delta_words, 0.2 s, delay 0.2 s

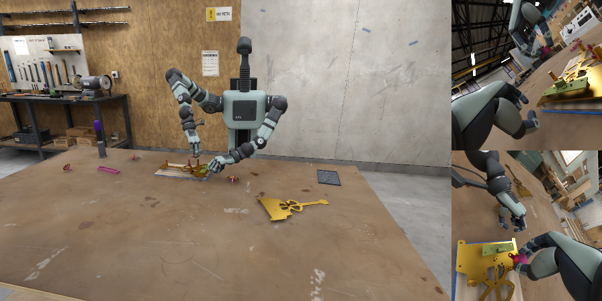R -146 417 1110, -2 100 5, 40 6 -91, 16, tips 12 25 104, 20 53 105, 5 55 105, -9 36 47. L -66 491 1049, -56 82 -14, 66 53 53, 8, tips 15 -25 91, 15 -54 92, 5 -36 62, -8 -34 55. Base. Camera 526, 0 34 94, 100 0 0

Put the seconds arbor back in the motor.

R right 1 down 6 tipaway 0 close 15t501514496i500493498m501493498r500499500 L left 2 down 2 near 1 tipaway 0 open 1t500501500i501501500m500500500r500500500 B500500500
